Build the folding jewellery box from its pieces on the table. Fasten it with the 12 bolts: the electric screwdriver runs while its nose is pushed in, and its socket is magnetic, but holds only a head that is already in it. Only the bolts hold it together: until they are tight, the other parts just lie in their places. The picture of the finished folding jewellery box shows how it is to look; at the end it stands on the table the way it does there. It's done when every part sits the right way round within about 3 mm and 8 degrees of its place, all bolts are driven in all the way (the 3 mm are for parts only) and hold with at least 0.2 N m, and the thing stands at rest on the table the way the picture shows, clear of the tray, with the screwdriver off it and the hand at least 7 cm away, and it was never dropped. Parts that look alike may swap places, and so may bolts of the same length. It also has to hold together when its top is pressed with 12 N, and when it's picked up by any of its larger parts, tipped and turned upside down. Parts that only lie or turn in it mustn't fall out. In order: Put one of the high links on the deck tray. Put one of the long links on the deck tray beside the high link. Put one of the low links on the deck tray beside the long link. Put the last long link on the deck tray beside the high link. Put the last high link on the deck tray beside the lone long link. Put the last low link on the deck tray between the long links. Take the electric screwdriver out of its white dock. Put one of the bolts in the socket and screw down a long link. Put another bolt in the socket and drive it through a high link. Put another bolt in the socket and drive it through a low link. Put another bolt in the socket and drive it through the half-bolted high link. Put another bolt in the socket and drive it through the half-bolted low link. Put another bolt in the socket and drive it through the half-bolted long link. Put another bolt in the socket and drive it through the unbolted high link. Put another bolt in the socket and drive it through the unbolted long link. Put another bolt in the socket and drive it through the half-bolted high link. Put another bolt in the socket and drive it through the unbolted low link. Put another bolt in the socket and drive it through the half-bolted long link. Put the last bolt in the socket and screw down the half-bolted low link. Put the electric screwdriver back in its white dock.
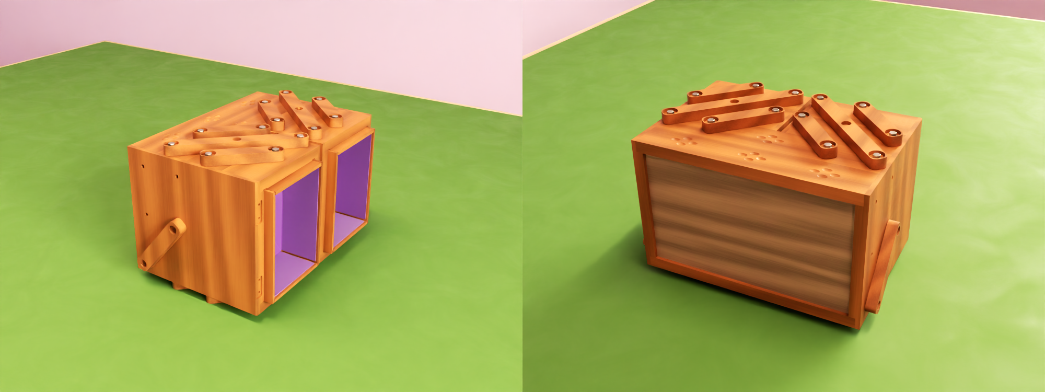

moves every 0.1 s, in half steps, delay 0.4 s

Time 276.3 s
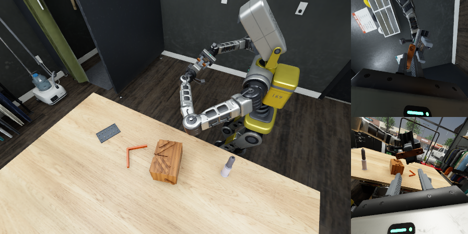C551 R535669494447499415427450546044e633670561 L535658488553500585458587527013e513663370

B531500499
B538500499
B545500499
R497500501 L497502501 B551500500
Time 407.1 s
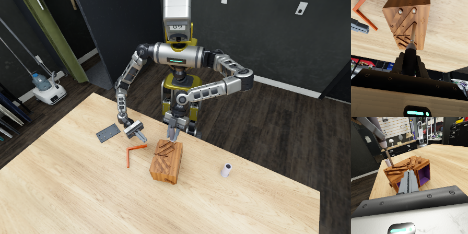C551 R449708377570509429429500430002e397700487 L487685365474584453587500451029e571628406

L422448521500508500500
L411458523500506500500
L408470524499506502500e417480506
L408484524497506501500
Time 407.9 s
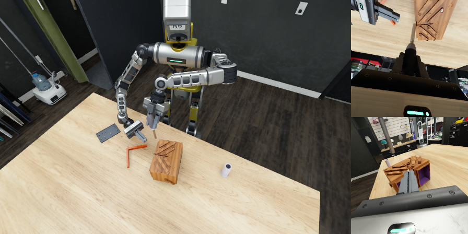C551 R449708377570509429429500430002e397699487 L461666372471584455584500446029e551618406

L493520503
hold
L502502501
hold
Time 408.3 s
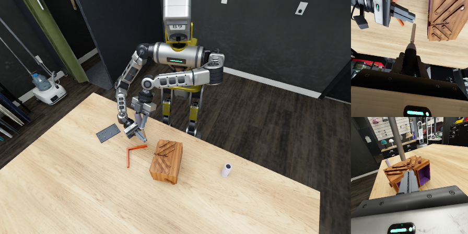C551 R449708377570509429429500430002e397699487 L448670375470585456582500443029e536620408

hold
hold
hold
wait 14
R500496500
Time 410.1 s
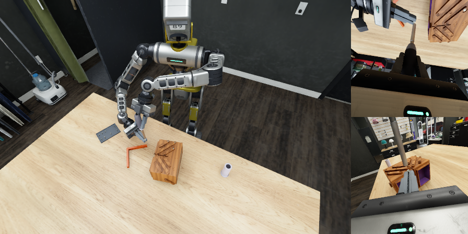C551 R449708377570508429429500430002e397699487 L448672375470584456582500443029e536621408

R502490501
R502486501
R502482501
R503482499
R501486498
R498488499
R500484500
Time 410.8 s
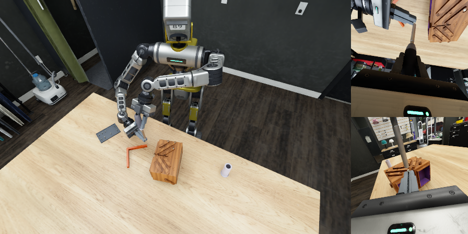C551 R449707377570509429429500430002e397699487 L448672375470584456582500443029e536621408

R500484500
R501486498
R501488498
hold
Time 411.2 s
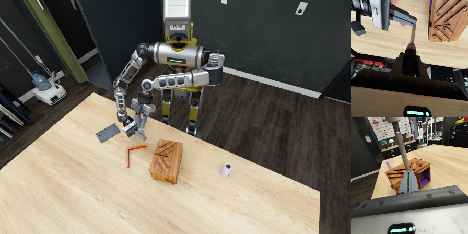C551 R449704377570509429429500430002e395697486 L447671375469584455582500443029e536621408

R502496501
R502500501
R502504501
R500508500
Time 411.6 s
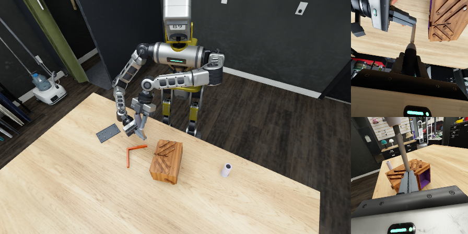C551 R449702377570510429429500430001e394696486 L448670375469584455582500443029e536621408

R500508500
hold
hold
hold
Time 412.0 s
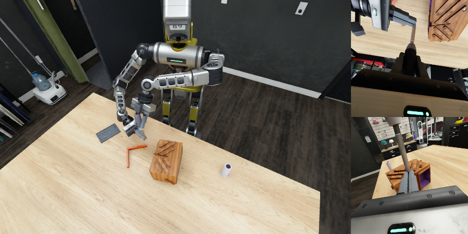C551 R450703377570509429429500430001e395697486 L448670375470584455582500443029e536621408

hold
hold
hold
hold
hold
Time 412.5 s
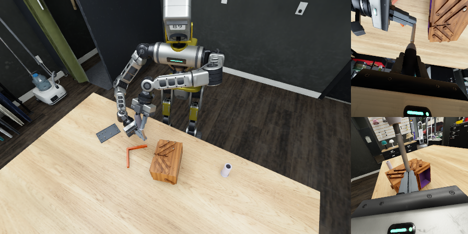C551 R450704377570509429429500430001e395697486 L448671375470584455582499443029e536621408

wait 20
R502500501500500500514
R502500501500500500512
hold
hold
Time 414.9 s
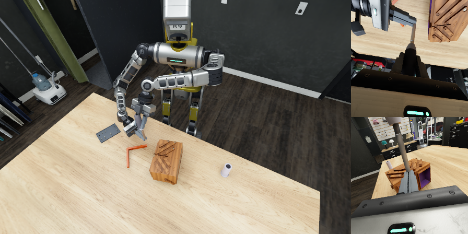C551 R449704377570509429429500430001e395697486 L448671375470584455582499443029e536621408

hold
R500502500
R495504504 L500494500
R487506513 L500482500
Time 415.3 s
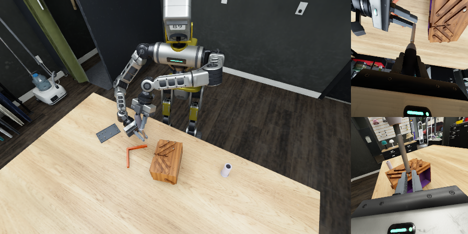C551 R450704377570508429429500430013e395697486 L448672375470584456582500443029e535621408

R475508522505500499500 L508474498
R459512534521502492500 L530478493500498500500
R450516540538506483500 L553492483500496500500
R452518537553510478500 L570512477500494500500
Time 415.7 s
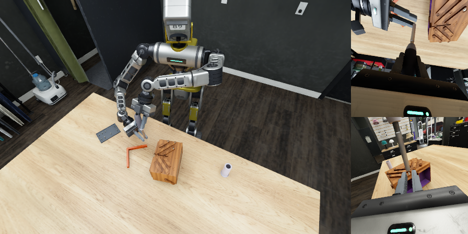C551 R449705378570509429429500430013e396698487 L448671375470584456582500443029e536621408

R456516530563512477504 L576532475500494500500
R457516525566516477500 L562542482500494500500
R457516525566522477500 L539542489
R456516527563524477497 L517532499500498500500
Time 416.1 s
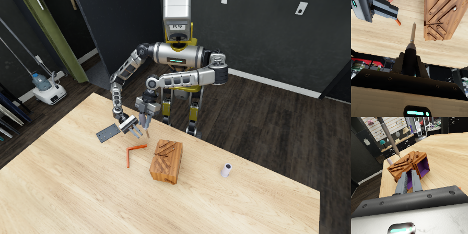C551 R440708385569518430428521434013e389693493 L456668373470584455583500445029e541619407

R454518526562528479500 L506520501
R454518526562532479500 L502508501
R454516526561534481500
R455518524560538482500
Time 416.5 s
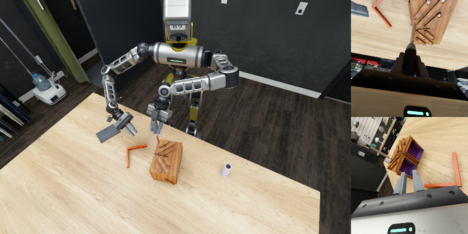C551 R430711391565539434428559464016e379677496 L467677369472584454585500448029e553623405

R453518523556542485500
R453518523555544486505
R453520523554546488500
R452520522551548489497
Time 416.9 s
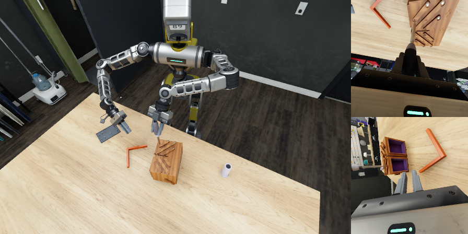C551 R420715396557559443435575513014e375667497 L468679369472584454585500448029e554624404

R452520522550552491500e498482492
R453520523548554494500
R454520521544554496500
R454520521543556498500
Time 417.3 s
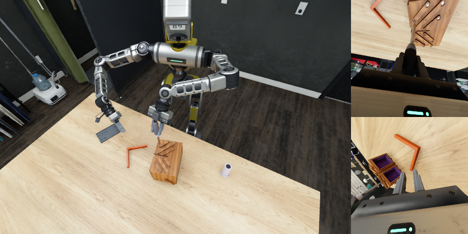C551 R409719401545576453456565562019e374662497 L468679369472584454585500448029e554624404

R452520522542560500500
R454522521538562502504
R454526521536562506500
R455528520533562508497
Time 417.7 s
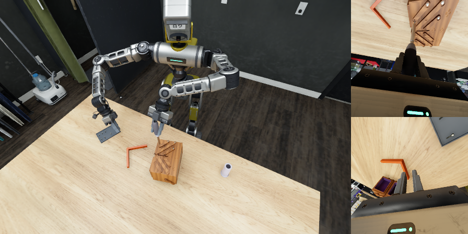C551 R399724406532588466490538592016e373659495 L468679369472584454585500448029e554624404

R458530519530562511500
R460534520528564515500
R465540516524558514500
R473548514516546512500
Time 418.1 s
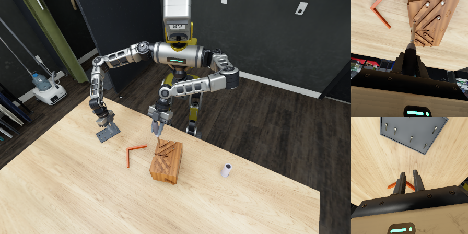C551 R388729411518597482534511593020e374659491 L468679369472584454585500448029e554624404

R482548510511532509500e508510479
R492538505
R497522501
R499512502500500500500
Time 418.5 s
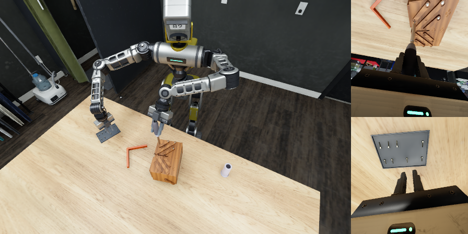C551 R380737414503600497571500570017e375661486 L468679369472584454585500448029e554624404

hold
hold
hold
hold
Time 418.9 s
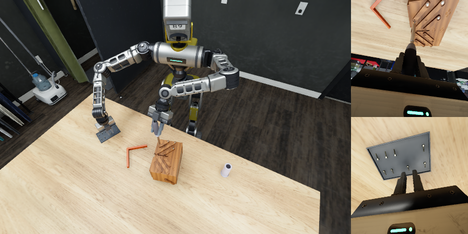C551 R378745416500600500578500562017e377663483 L468679369472584454585500448029e554624404

hold
hold
hold
hold
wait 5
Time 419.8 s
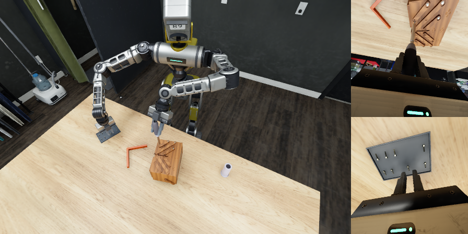C551 R378745416500600500578500562017e377663483 L468679369472584454585500448029e554624404

hold
hold
hold
hold
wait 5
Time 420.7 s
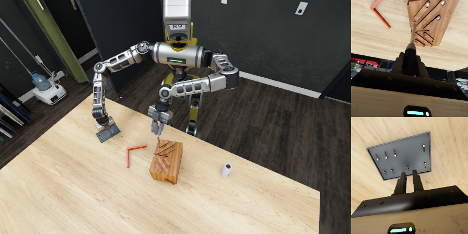C551 R378745416500600500578500562017e377663483 L468679369472584454585500448029e554624404

hold
hold
hold
hold
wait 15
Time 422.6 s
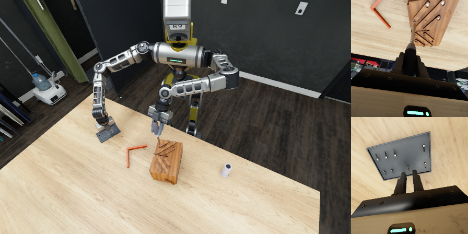C551 R378745416500600500578500562017e377663483 L468679369472584454585500448029e554624404

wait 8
R500500500500500500493 L499500502
R500506500 L499502502
R498512499499498502500 L498506503
R498516499 L498512503
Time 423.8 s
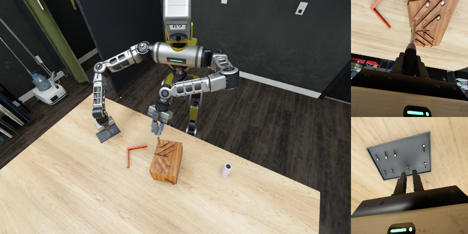C551 R378745416500600500578500562017e377663483 L468679369472584454585500448029e554624404

R499518502500498500500 L498514503
R500516500 L499512502
R501510498 L499508502
L500504500
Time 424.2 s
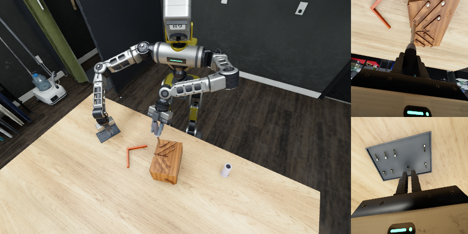C551 R378746415500600499578501563010e377664482 L467679370472584454585500448029e553624404

R499500502500500500497 L500502500
L499502497
L498502496
L498502496
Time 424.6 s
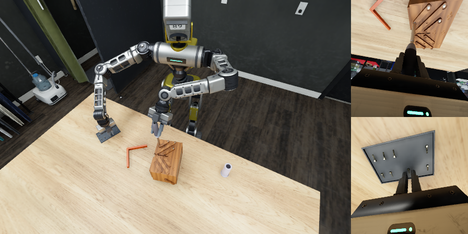C551 R378749415500600499577501564010e378665482 L467682370472584454585500448029e553625404

L498502496
R497500505 L499504497
R493500508 L502506501
R493502508 L502508504
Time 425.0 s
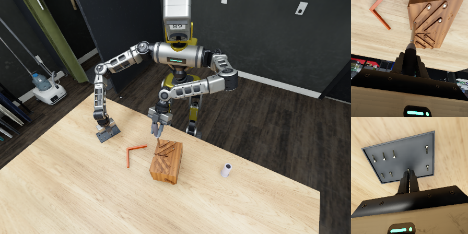C551 R378749415500600499577501564004e378665482 L467682370472584454585500448029e553625404

R496502507 L502508504
R498504503 L502508504
R499506502
R502506501
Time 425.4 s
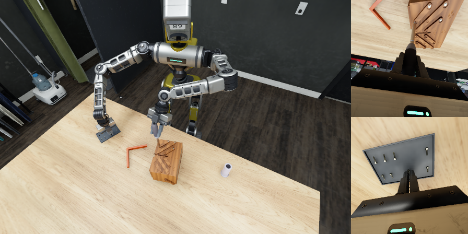C551 R377749416500600499577501564004e377665482 L467682369472584454585500448029e552626404

hold
R500506500500500500495
hold
hold
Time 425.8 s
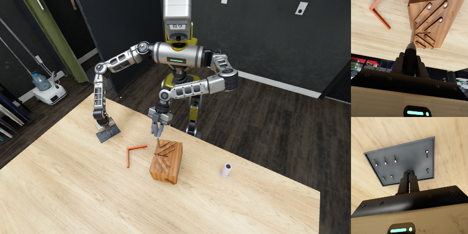C551 R377750417500600499577501564004e377665483 L467683370471583453585500448029e553626404

hold
hold
hold
hold
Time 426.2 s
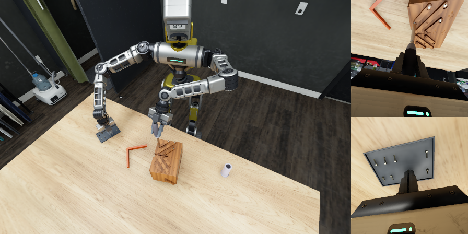C551 R377750417500600499577501563002e377665483 L467683370471584453585500448029e553626404

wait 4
L500506500
L500500500
L502496501
L503494502
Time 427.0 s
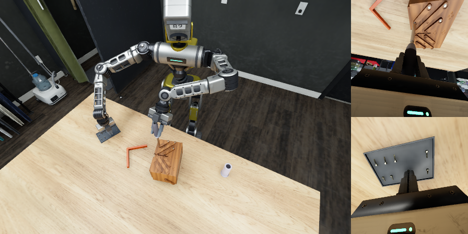C551 R377750417500600499577501563002e377665483 L467683370471584453585500448029e553626404

L503492502
L502498501
L500504500
L499504497
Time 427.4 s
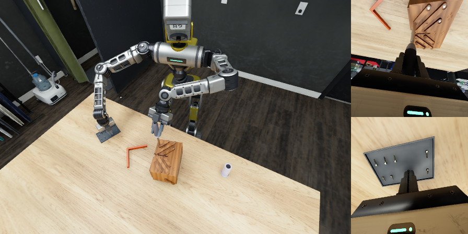C551 R377750417500600500577501563002e377665483 L467682370472584454585500448029e553625404

L498502496
L498500496
L496500495
L496500495
